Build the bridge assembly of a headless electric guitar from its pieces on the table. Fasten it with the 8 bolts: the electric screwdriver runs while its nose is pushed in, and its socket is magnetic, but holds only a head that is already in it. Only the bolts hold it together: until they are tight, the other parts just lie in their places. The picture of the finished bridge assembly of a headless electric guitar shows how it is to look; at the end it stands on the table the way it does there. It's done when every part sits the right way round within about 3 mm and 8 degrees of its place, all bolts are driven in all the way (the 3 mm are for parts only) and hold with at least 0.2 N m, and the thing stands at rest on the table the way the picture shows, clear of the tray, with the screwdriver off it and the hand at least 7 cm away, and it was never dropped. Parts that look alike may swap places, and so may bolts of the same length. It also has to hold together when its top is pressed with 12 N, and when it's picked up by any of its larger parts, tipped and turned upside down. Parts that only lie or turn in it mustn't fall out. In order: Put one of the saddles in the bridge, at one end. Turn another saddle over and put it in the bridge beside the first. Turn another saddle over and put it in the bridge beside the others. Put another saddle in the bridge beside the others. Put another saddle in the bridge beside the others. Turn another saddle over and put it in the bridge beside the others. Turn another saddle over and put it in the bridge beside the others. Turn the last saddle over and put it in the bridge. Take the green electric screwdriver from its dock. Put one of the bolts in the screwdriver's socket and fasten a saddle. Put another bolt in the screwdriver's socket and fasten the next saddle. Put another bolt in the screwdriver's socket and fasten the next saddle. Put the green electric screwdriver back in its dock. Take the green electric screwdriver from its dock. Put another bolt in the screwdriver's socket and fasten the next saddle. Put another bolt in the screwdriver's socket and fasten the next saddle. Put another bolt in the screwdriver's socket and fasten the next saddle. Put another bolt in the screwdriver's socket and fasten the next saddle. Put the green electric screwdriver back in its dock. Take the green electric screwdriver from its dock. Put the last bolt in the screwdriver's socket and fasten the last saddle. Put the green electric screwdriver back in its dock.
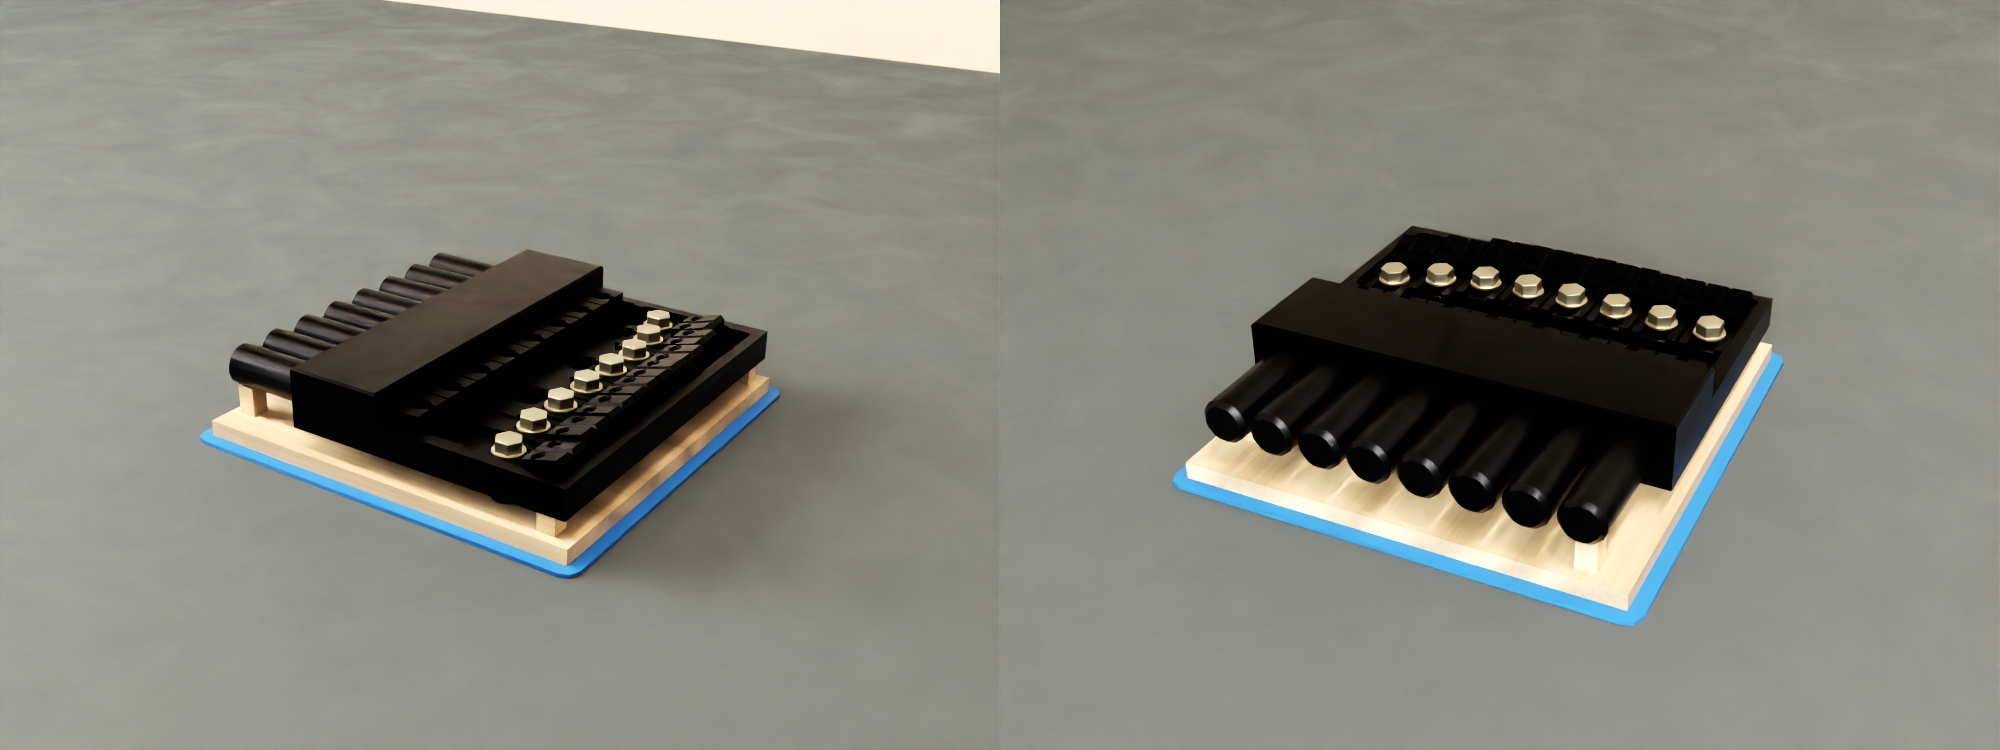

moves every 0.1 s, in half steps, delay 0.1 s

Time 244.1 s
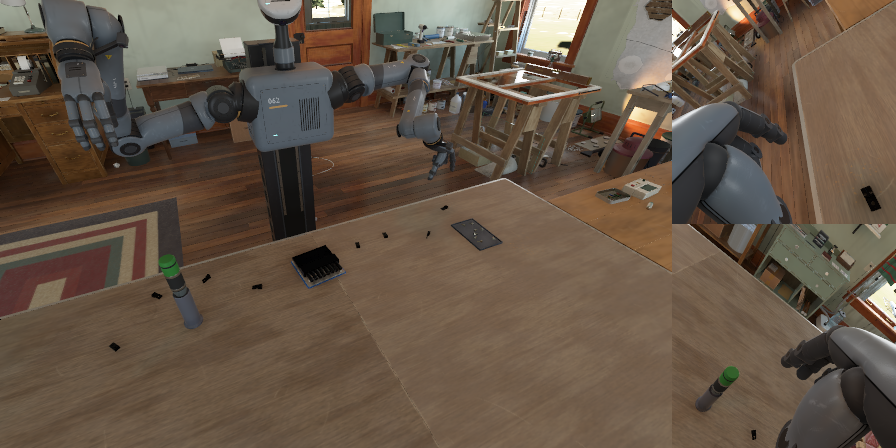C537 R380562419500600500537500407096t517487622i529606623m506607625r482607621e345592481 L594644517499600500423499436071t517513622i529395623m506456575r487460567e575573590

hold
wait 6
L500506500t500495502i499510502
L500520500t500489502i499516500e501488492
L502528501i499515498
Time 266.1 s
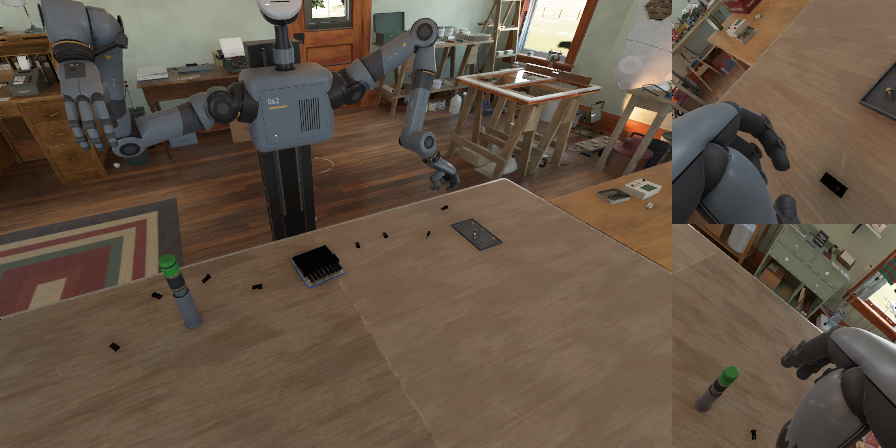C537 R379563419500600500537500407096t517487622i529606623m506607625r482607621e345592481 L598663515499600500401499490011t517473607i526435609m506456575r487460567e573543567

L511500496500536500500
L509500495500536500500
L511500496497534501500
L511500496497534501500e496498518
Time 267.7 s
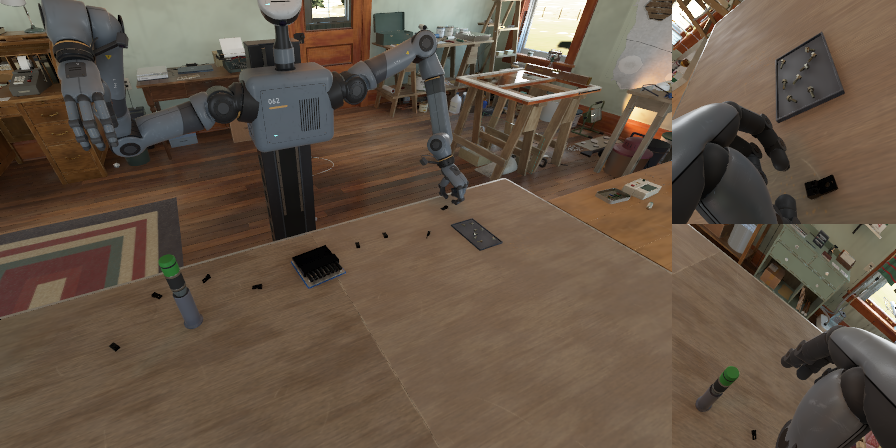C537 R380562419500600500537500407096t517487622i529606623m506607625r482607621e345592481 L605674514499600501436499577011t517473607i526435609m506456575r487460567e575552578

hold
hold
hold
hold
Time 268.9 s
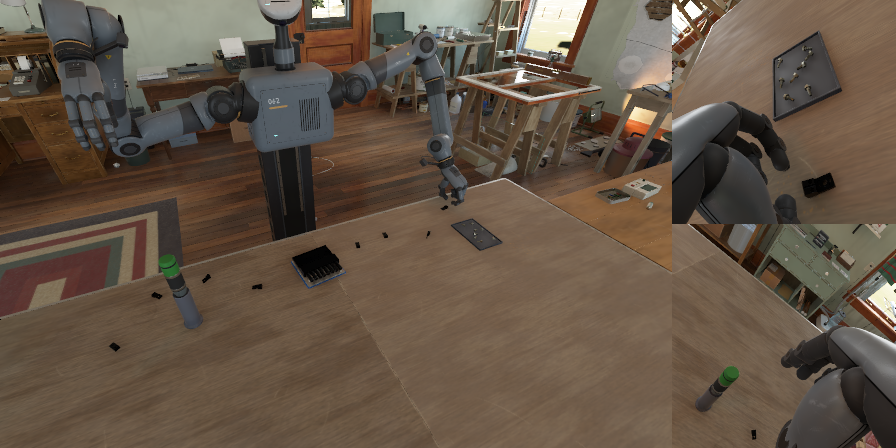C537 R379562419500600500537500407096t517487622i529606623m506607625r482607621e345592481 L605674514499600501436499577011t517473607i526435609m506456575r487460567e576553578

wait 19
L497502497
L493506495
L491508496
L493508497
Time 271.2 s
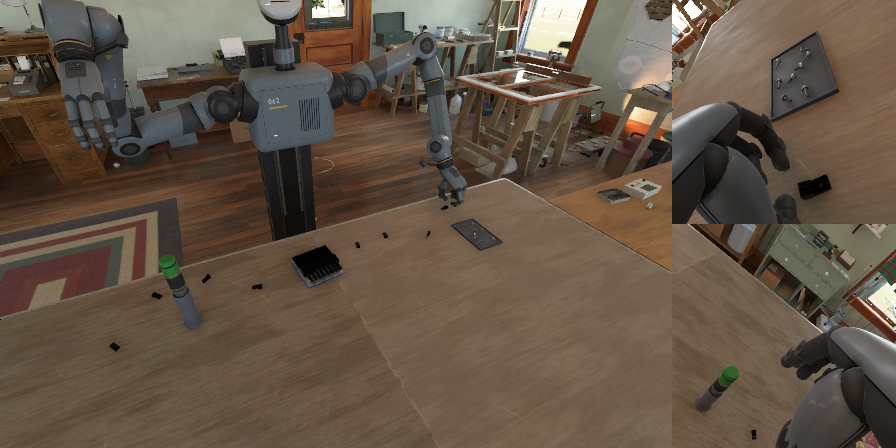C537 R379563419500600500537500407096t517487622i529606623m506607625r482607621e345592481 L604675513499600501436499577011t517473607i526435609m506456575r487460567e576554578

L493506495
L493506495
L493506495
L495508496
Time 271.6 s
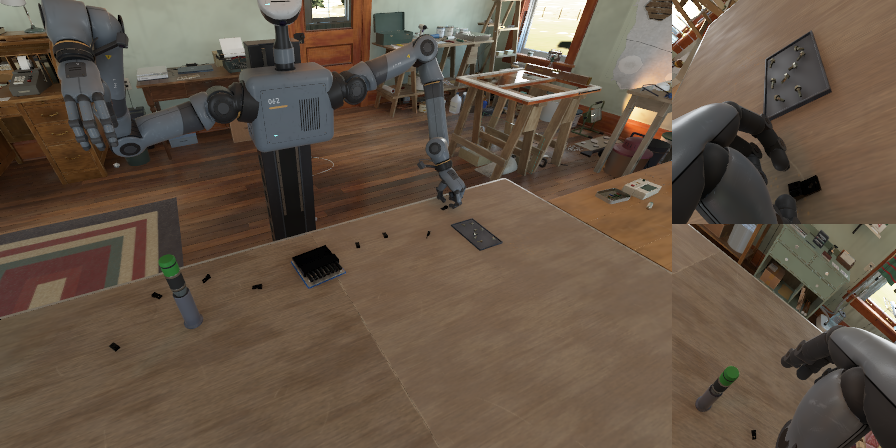C537 R379562419500600500537500407096t517487622i529606623m506607625r482607621e345592481 L603676512499600501436499577011t517473607i526435609m506456575r487460567e576555578

L496508498
L498508499
L498508499
L500508500
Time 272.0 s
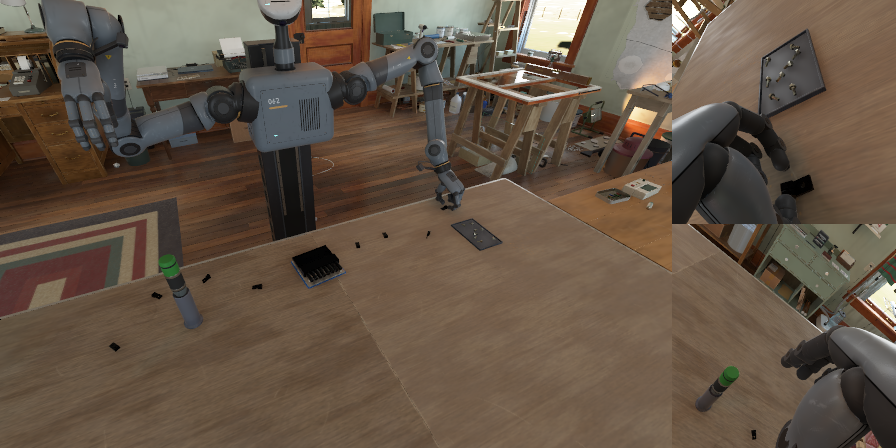C537 R379562419500600500537500407096t517487622i529606623m506607625r482607621e345592481 L602678511499600501436499577011t517473607i526435609m506456575r487460567e577557579

L500508500
L500506500
L500504500
L500504500
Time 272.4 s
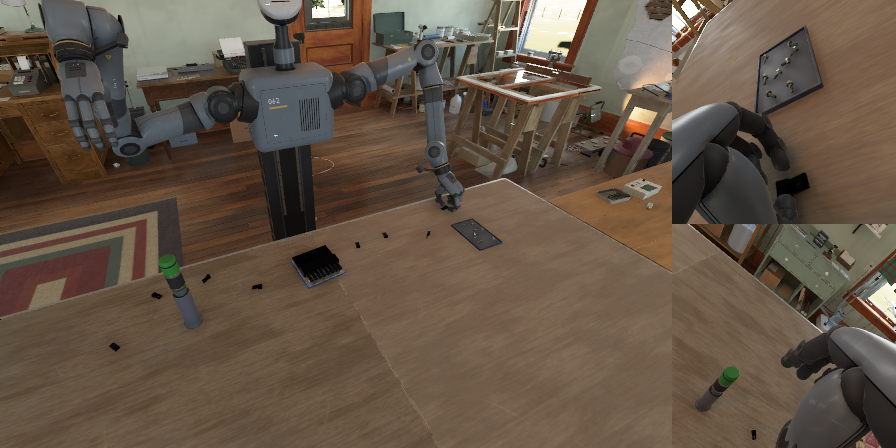C537 R380562419500600500537500407096t517487622i529606623m506607625r482607621e345592481 L602679511499600501436499577011t517473607i526435609m506456575r487460567e577559579

hold
L499504502
hold
L500504500
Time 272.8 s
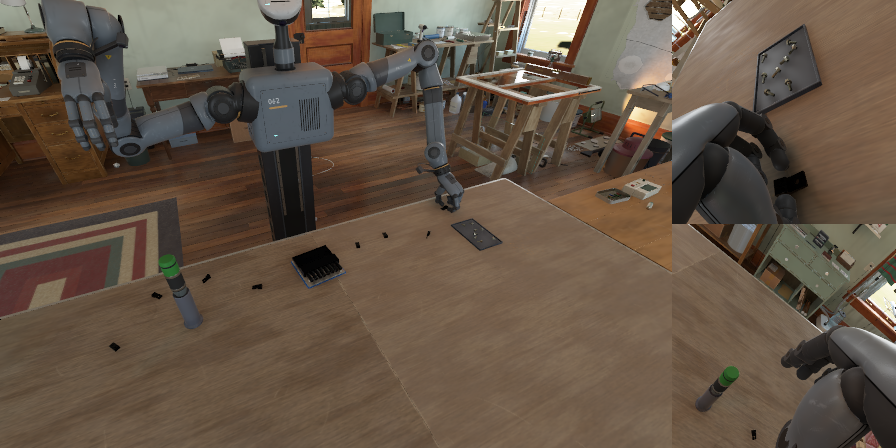C537 R379563419500600500537500407096t517487622i529606623m506607625r482607621e345592481 L602680512499600500436499577011t517473607i526435608m506456575r487460567e578560579

L500500500
Li500499501
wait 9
Lt500496500i499504500
L500498500t500495500
L500496500500494500500i499505500
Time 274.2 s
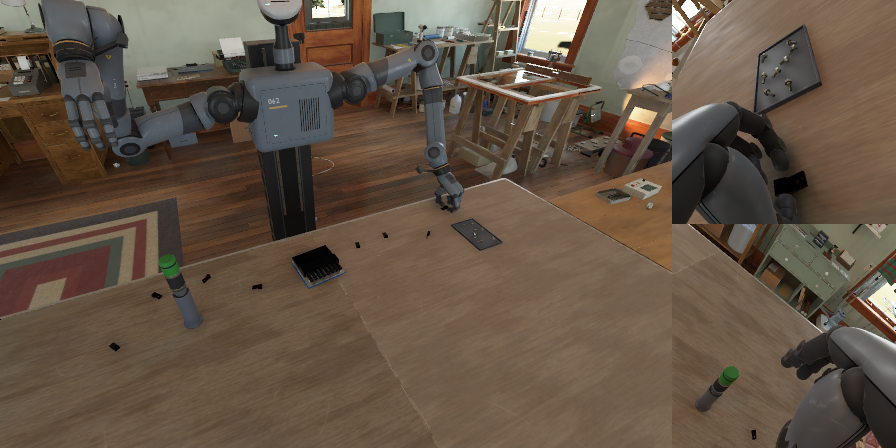C537 R379563419500600500537500407096t517487622i529606623m506607625r482607621e345592481 L602680511499600500436499577009t517471607i525437609m506456575r487460567e578560579

L500496500498482499500i499505500
L500500500498470499500i499505500
L499502502500466500500t500499500i499505500
L499502502503464499500t500497500i499505500
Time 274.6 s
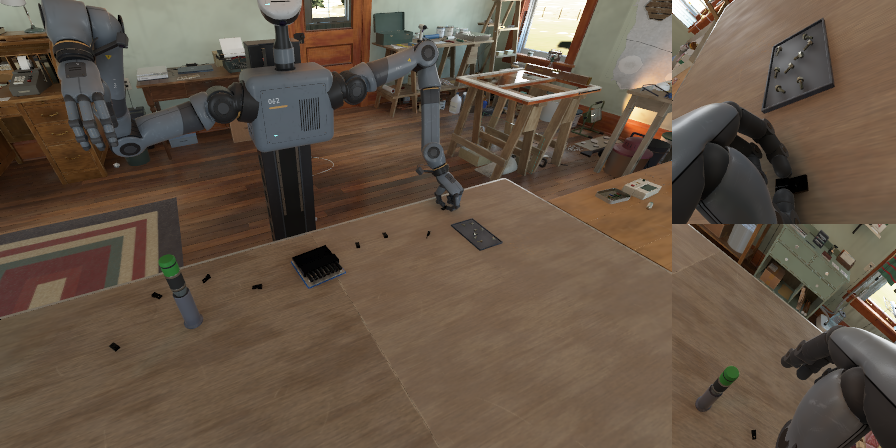C537 R379562419500600500537500407096t517487622i529606623m506607625r482607621e345592481 L602680511499600499425499566002t517468607i525443609m506456575r487460567e578560579

L501500503501464498500t501500500i500501499
L499502502500464500500t501497499i500503498m500500498r500500498
L499502502500466500500t501497498i500503497m500500497r500500497
L499502502500466500500t501495498i500505498
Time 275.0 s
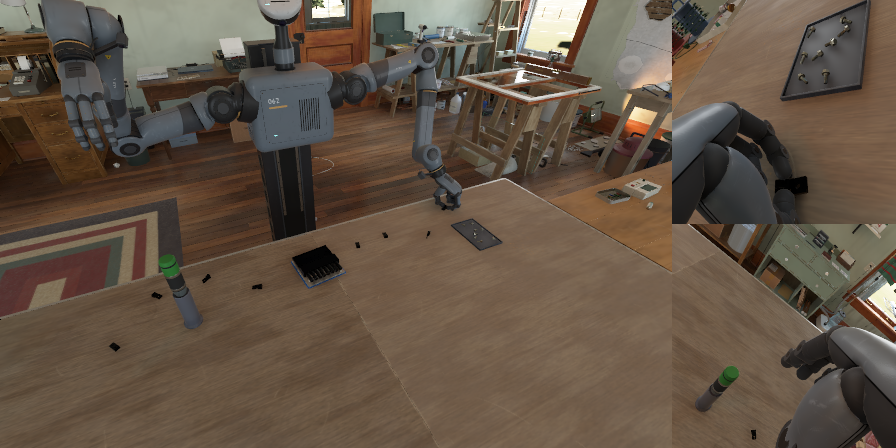C537 R379562419500600500537500407096t517487622i529606623m506607625r482607621e345592481 L602680511499600500410499544002t517468608i525444609m506456574r487460566e578562579

L500502500501464498500m500500497r500500497
L500502500501464498500m500500497r500500497
L500502500500466500500t501496499m500500497
L499502502500466500500m500500497r500500497
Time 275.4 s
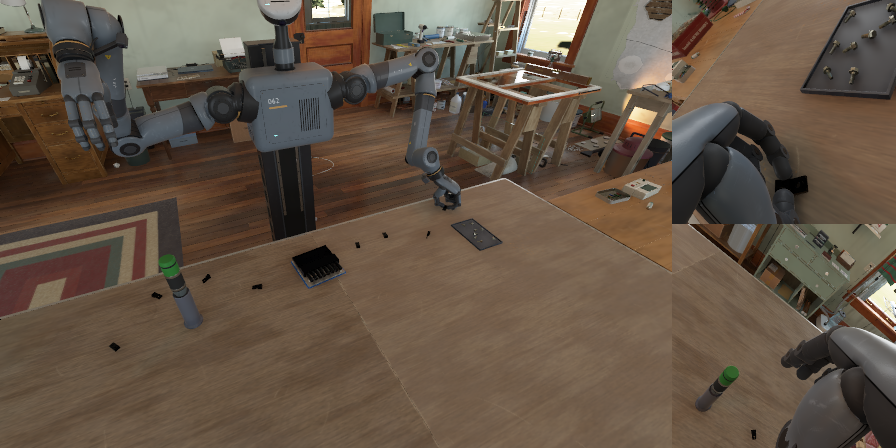C537 R379563419500600500537500407096t517487622i529606623m506607625r482607621e345592481 L602680511499600500402499519002t517468607i525444609m506456570r487460562e579566579

L497502501502466501500m500500497
L497502501502464501500m500500497r500499498
L498502499500464500500
L498502499500466500500m500499498r500499499
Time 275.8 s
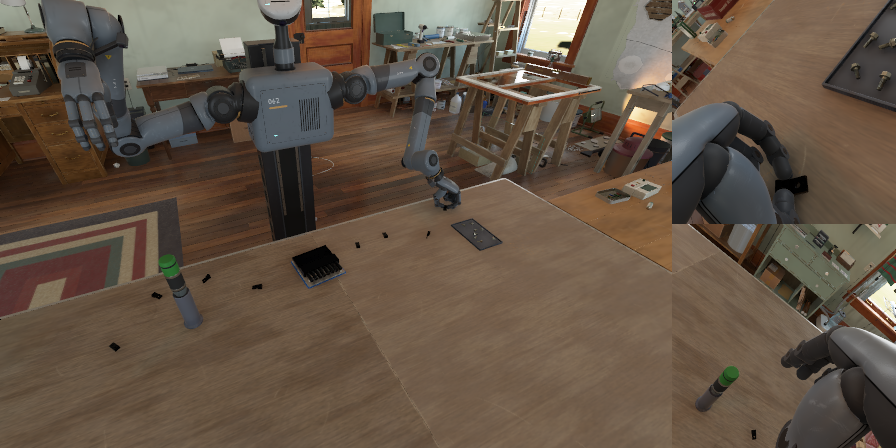C537 R379563419500600500537500407096t517487622i529606623m506607625r482607621e345592481 L602680511499600500400499493002t517468607i525444609m506456566r487459559e580570578

L500502500500466500500r500499499
L500502500500464500500
L500502500500464500500
L500502500501470498500t501497499i500502499
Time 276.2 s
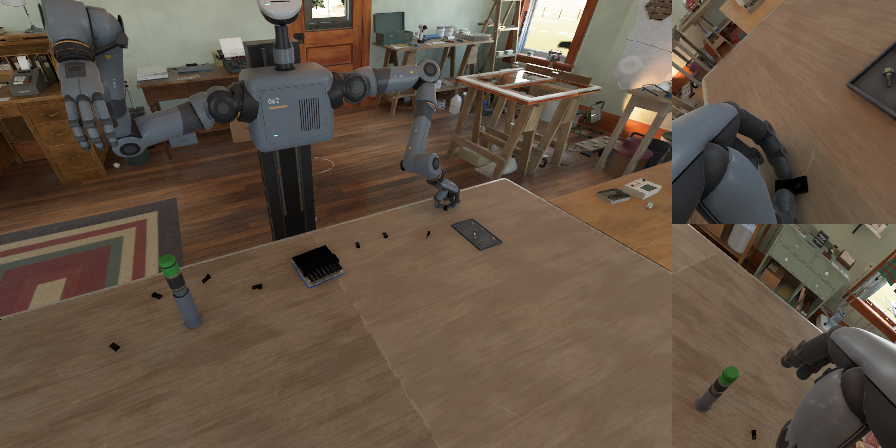C537 R379563419500600500537500407096t517487622i529606623m506607625r482607621e345592481 L602680511498600500405499468002t517468607i525444609m506455565r487458558e581576576

Lt500499500i500501500
L501502498500496500500t500501500i500499500
Lt500502500i500498500
Lt500503500i500497500
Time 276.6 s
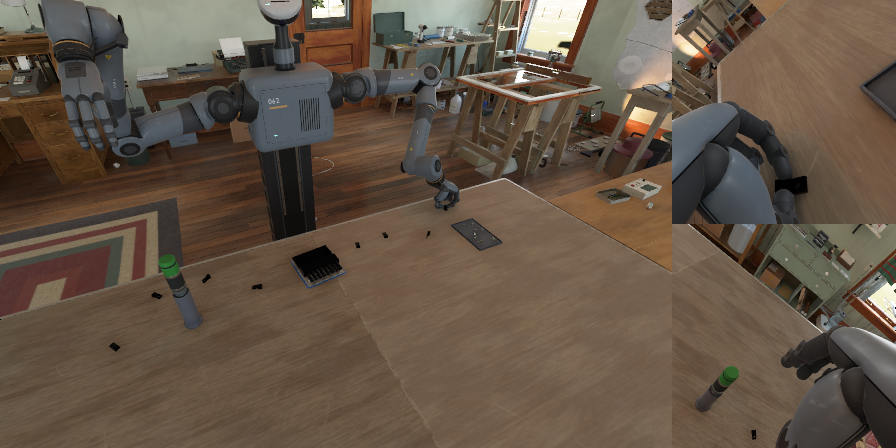C537 R379563419500600500537500407096t517487622i529606623m506607625r482607621e345592481 L602680511499600500409499458003t517469607i525443609m506455565r487458558e582579575

Lt500504500i500497500
L502500501t500506501i501491500m500501503r500501503
Lt500503500i501491500m500500505r500501505
Lt501500500i501492500m500501507r500502506
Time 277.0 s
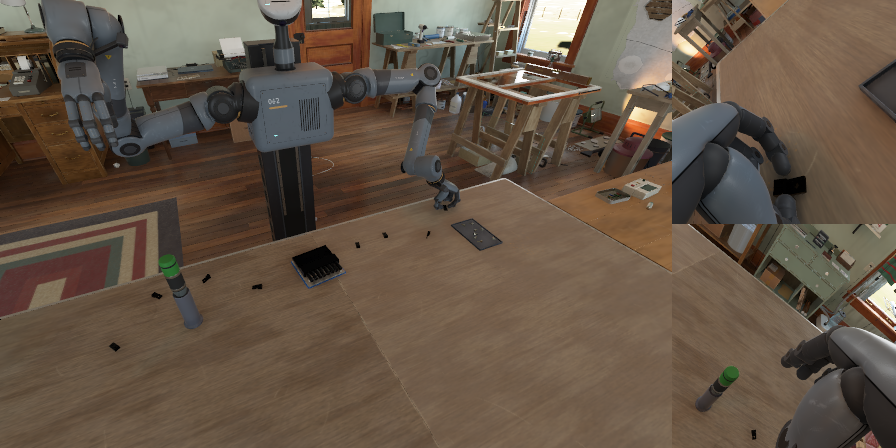C537 R379563419500600500537500407096t517487622i529606623m506607625r482607621e345592481 L602680511499600500409499458011t517474608i525437609m506456566r487458560e582579575

Li500498500m500500506r500501505
L500498500t500499500i500501500m500500505
L500490500i500502500r500500502
L503480499
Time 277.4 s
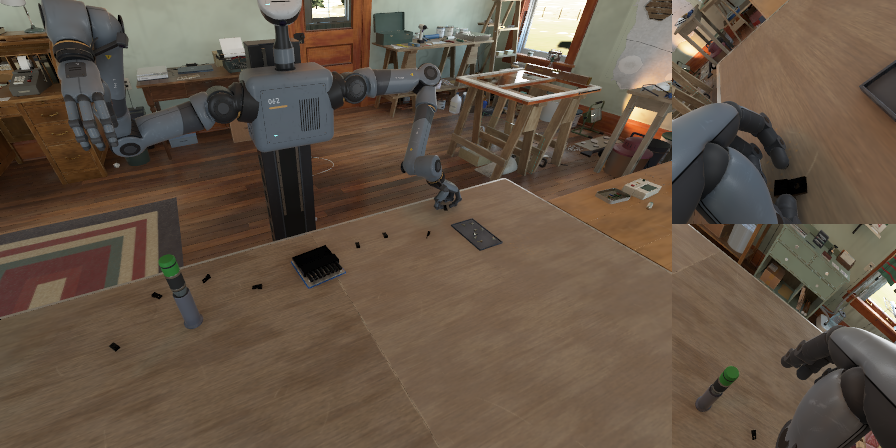C537 R380562419500600500537500407096t517487622i529606623m506607625r482607621e345592481 L602680511499600500409499459012t517473608i526434609m506456574r487460565e582579575

L503472499r500500501
L500472500
hold
L500496500
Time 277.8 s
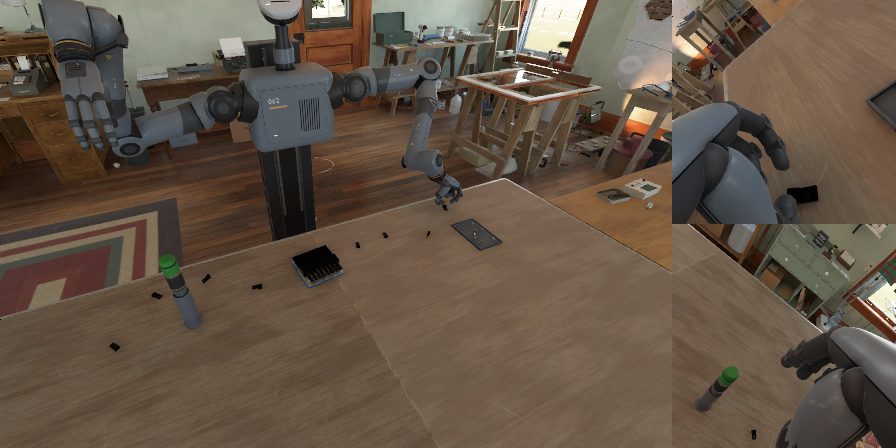C537 R379562419500600500537500407096t517487622i529606623m506607625r482607621e345592481 L602674511499600500409499459011t517473608i526435609m506456575r487460567e581574575

hold
hold
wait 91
L500490500500506500500
L500478500500514500500
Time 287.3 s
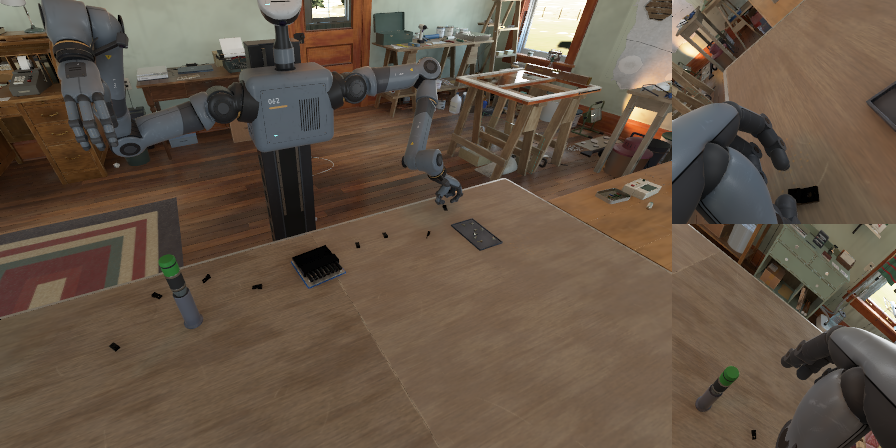C537 R379563419500600500537500407096t517487622i529606623m506607625r482607621e345592481 L602674511499600500409499459011t517473608i526435609m506456575r487460567e581574575

L499474502500524500500
L499478502500532500500
L498482499500536500500
L498484499500538500500
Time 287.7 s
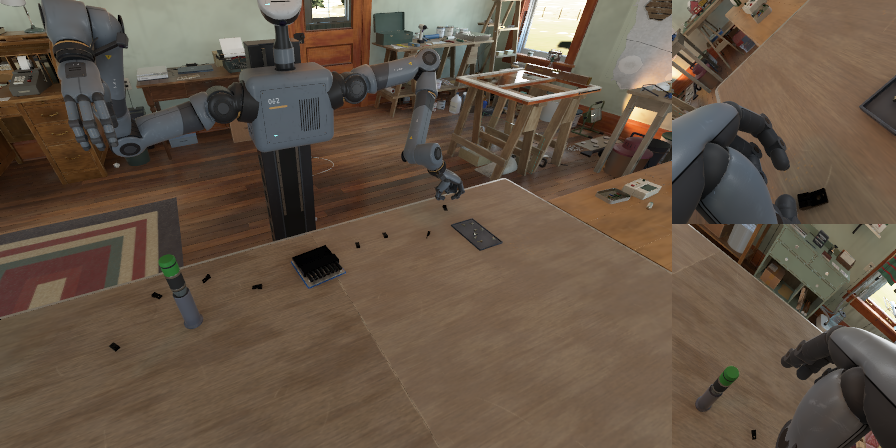C537 R379563419500600500537500407096t517487622i529606623m506607625r482607621e345592481 L602670511499600500403499474011t517473608i526435609m506456575r487460567e580566577

L498486499500538500500
L498486499499538502500
L498488499499538502500
L498490499498536499500
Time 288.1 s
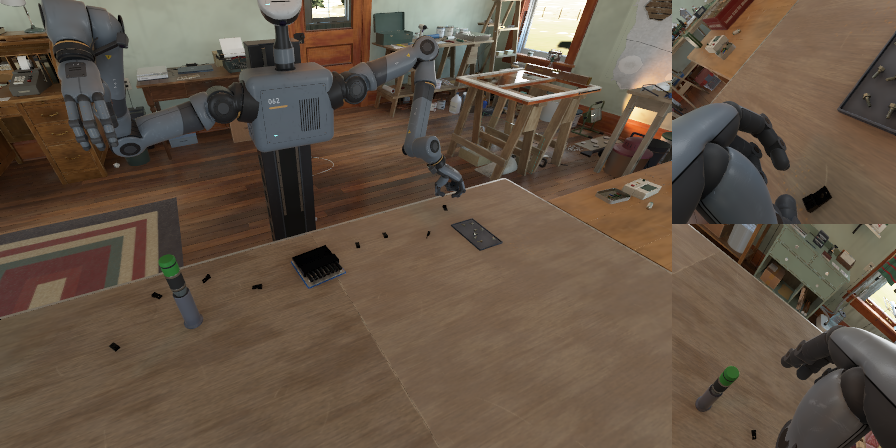C537 R380563419500600500537500407096t517487622i529606623m506607625r482607621e345592481 L601667511499600501400499502011t517473608i526435609m506456575r487460567e577556577

L497492501498536499500
L499492502500538500500
L502492501499538502500
L502492501499538502500
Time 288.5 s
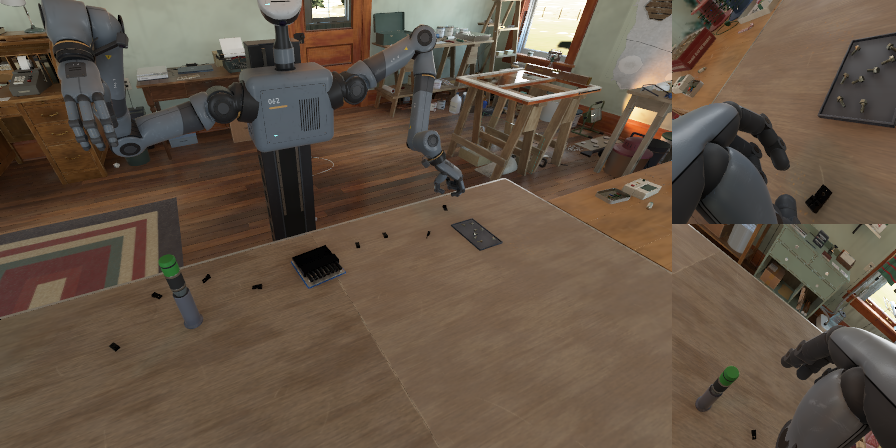C537 R379563419500600500537500407096t517487622i529606623m506607625r482607621e345592481 L601665511500600500404499530011t517473608i526435609m506456575r487460567e573548577

L500494500500538500500
L500494500500536500500
L500496500499536502500
L501498498499538502500
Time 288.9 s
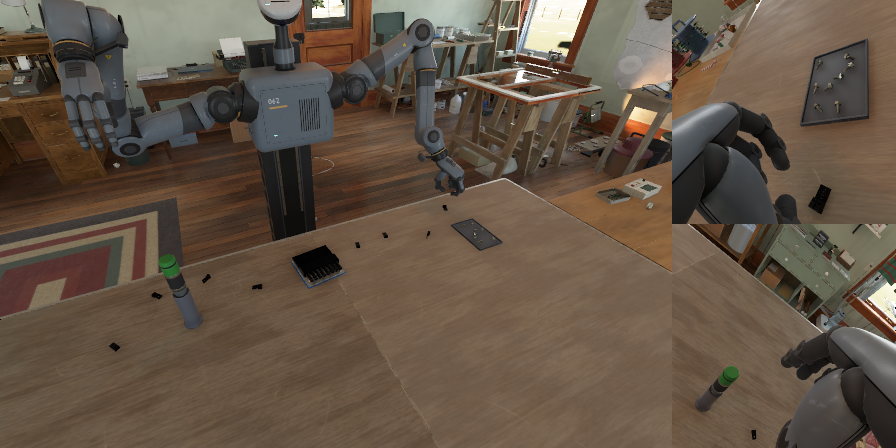C537 R379563419500600500537500407096t517487622i529606623m506607625r482607621e345592481 L600663512499600501417499555011t517473608i526435609m506456575r487460567e571543577

L498500499500538500500
L498500499498538499500
L500500500499528502500
L500500500499516502500
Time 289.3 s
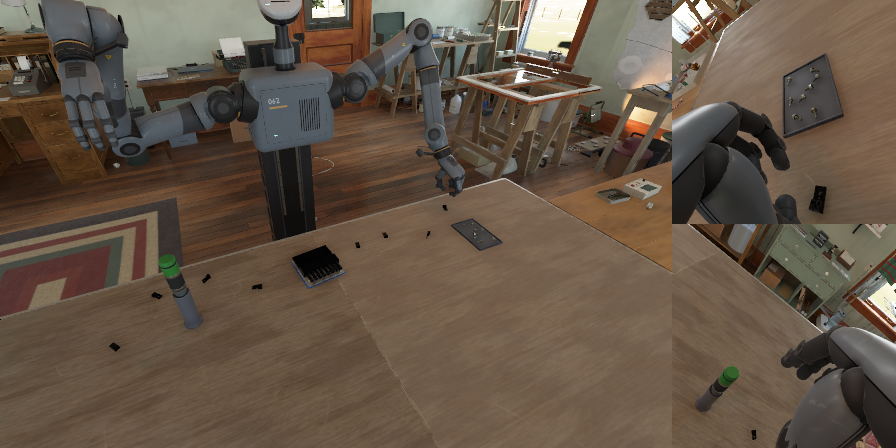C537 R379563419500600500537500407096t517487622i529606623m506607625r482607621e345592481 L600663512500600500435500576011t517473608i526435609m506456575r487460567e570544580

L498500499499510502500
L499500497500510500500
L499500497500510500500
L500500500500508500500
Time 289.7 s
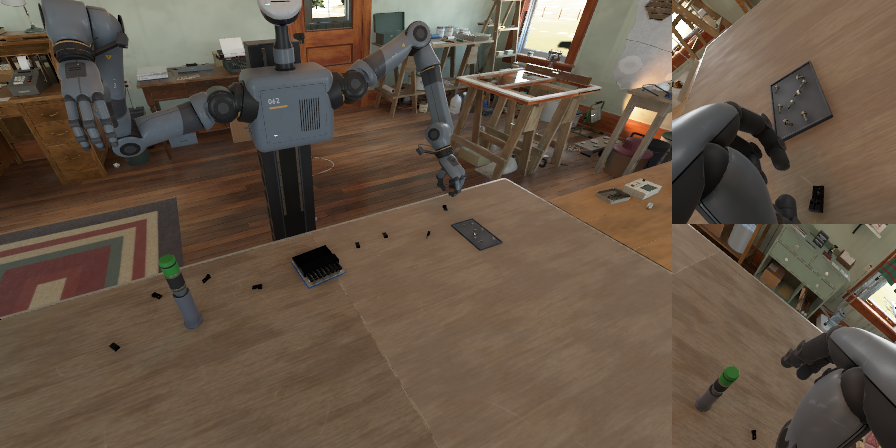C537 R379563419500600500537500407096t517487622i529606623m506607625r482607621e345592481 L600663512499600500444499583011t517473608i526435609m506456575r487460567e570547584

L505496502500506500500
L505496502500508500500e493524532
L500500500500510500500e491534535
L495502498500514500500
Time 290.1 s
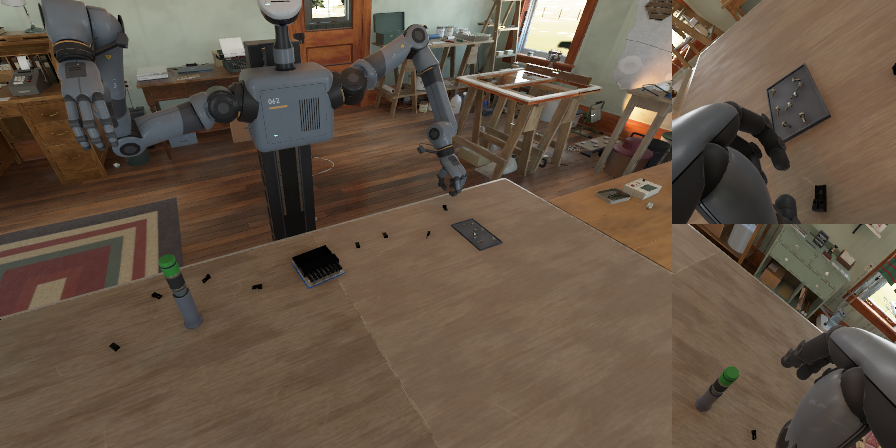C537 R379562419500600500537500407096t517487622i529606623m506607625r482607621e345592481 L601662513500600501448499586011t517473608i526435609m506456575r487460567e569550589

L496502498500516500500
L499500497499518502500
L497500497499522502500
L496500498500528500500e492530518
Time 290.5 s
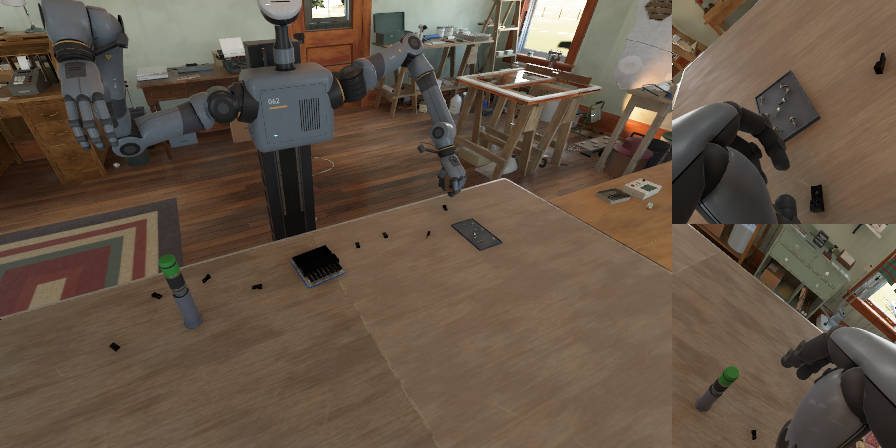C537 R379562419500600500537500407096t517487622i529606623m506607625r482607621e345592481 L600663513500600501459499591011t517473608i526435609m506456575r487460567e567559596

L498498499500534500500
L500498500500536500500
L500500500498538499500
L500500500498538499500
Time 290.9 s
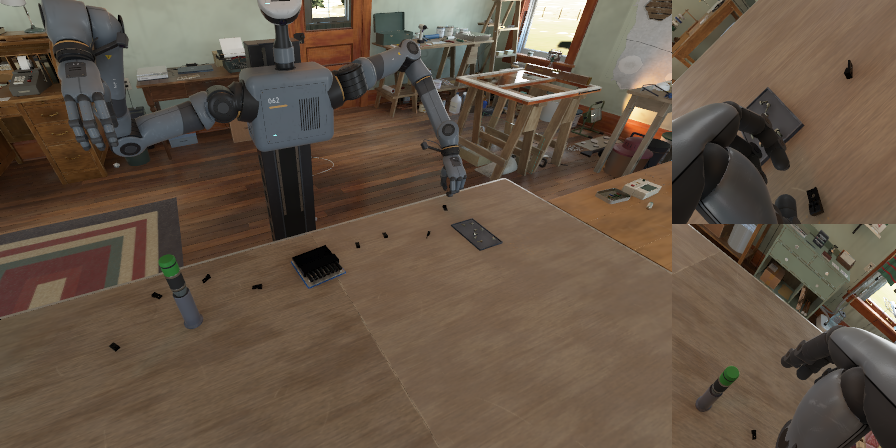C537 R379563419500600500537500407096t517487622i529606623m506607625r482607621e345592481 L600663513499600501481499598011t517473608i526435609m506456575r487460567e566562597

L500500500500538500500
L500500500500538500500
L500500500500538500500e517488471
L500500500501538498500
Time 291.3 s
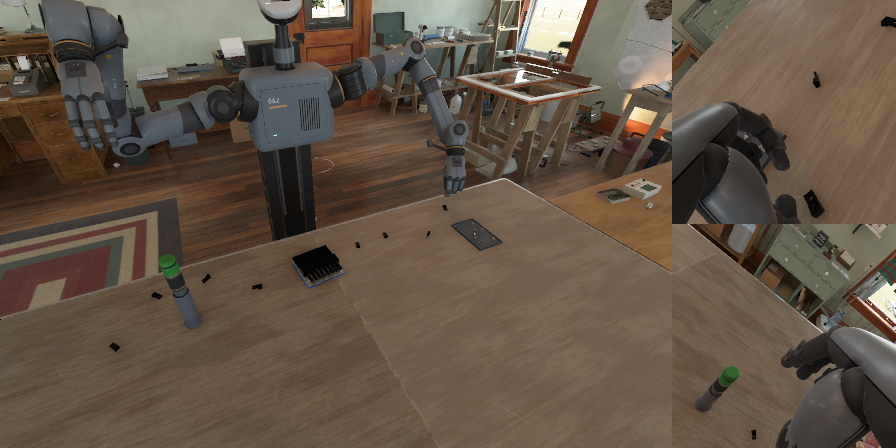C537 R379562419500600500537500407096t517487622i529606623m506607625r482607621e345592481 L600663513499600500510500600011t517473608i526435609m506456575r487460567e569561593

L498500499500538500500e519488467
L500498500500538500500
L497500501500538500500
L498500499500538500500
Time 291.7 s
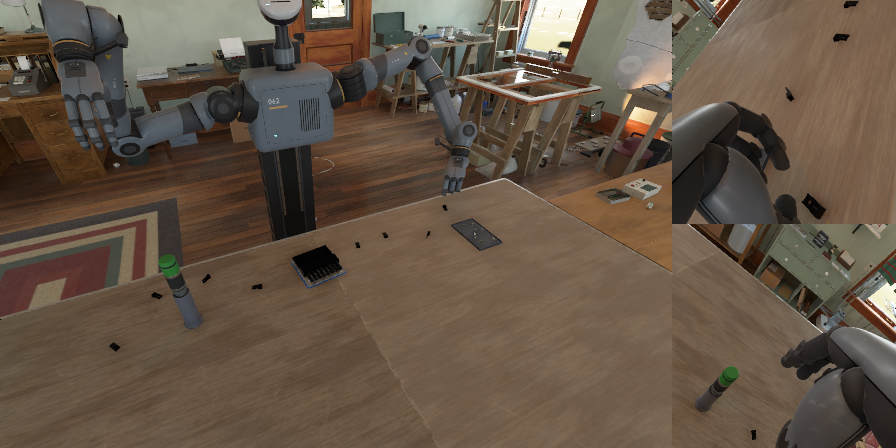C537 R379562419500600500537500407096t517487622i529606623m506607625r482607621e345592481 L600662514500600500537500593011t517473608i526435609m506456575r487460567e573558586

L500500500502538501500
L500500500502536501500
L498500499500536500500
L498500499500538500500
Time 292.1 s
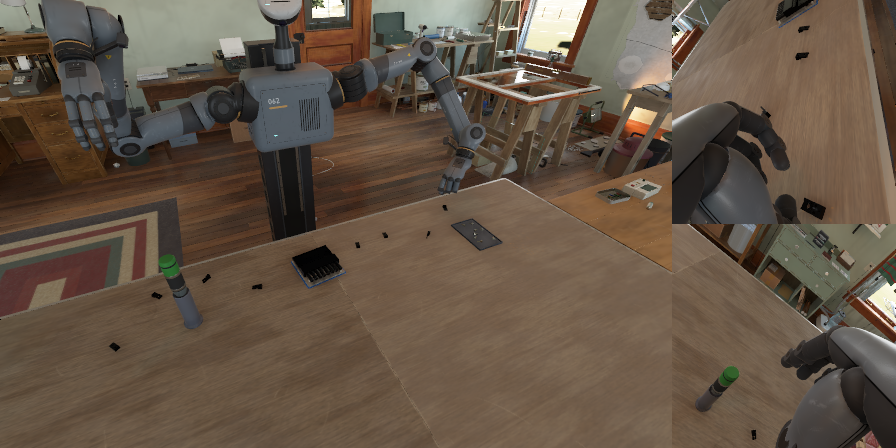C537 R379563419500600500537500407096t517487622i529606623m506607625r482607621e345592481 L601662514500600500561500579011t517473608i526435609m506456575r487460567e577559580

L500500500500538500500
L500502500500538500500e513512475
L498502499502538501500
L500502500502538501500
